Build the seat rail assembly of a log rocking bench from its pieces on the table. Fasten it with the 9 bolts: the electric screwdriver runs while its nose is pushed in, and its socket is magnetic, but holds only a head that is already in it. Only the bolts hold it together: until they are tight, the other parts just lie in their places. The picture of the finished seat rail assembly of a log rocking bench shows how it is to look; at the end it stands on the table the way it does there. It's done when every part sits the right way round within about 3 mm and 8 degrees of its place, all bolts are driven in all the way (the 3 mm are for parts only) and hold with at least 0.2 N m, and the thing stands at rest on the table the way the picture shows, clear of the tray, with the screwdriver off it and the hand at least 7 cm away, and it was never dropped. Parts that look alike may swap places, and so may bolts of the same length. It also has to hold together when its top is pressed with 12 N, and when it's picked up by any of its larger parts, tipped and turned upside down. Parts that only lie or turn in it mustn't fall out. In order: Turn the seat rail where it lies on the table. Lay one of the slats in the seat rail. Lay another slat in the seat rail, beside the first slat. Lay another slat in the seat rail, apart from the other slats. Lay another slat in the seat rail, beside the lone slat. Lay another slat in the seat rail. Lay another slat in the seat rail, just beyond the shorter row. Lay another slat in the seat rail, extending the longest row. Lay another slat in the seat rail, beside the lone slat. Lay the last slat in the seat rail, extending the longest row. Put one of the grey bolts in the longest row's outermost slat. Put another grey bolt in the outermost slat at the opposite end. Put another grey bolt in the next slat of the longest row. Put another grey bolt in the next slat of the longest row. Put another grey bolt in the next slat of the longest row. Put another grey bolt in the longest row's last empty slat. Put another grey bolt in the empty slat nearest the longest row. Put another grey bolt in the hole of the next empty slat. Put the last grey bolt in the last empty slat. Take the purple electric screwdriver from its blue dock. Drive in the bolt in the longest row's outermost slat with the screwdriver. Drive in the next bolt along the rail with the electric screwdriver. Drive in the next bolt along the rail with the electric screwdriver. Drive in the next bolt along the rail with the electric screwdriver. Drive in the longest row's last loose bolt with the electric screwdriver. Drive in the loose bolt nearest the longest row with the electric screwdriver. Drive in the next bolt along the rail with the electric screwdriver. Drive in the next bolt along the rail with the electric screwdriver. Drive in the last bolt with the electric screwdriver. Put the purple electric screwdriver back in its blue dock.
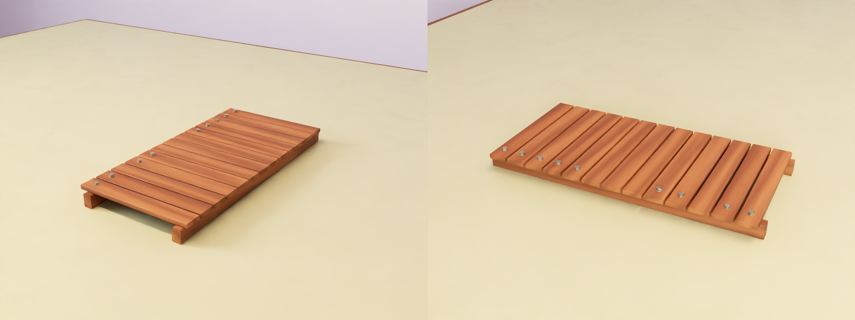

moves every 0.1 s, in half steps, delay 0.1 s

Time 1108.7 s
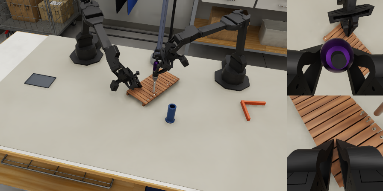C544 R500717492563576516531494405004 L516682477457590497495501600029

L502502498499498506500
L500504498500500504500
L500504498500500502500
L502498496
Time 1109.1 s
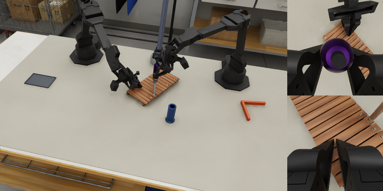C544 R500717492563576516531494405004 L516685477456590498495500600029

L501496494
L501490492498500502500
L501488492496498502500
L499488494
